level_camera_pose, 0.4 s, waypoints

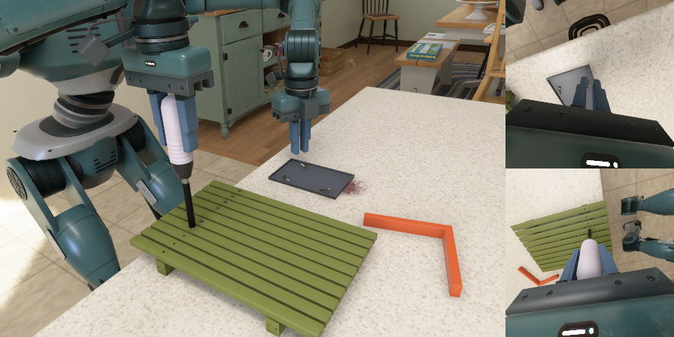R -110 206 466, 1 100 0, -82 1 57, 33. L 85 351 725, 0 100 0, 91 0 41, 12. Base. Camera 394, -2 48 88, 100 4 0
R472552366501600500418501557033 L521588431500600500591500541012 B500500500

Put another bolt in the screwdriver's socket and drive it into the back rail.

R472553366501600500418501557000
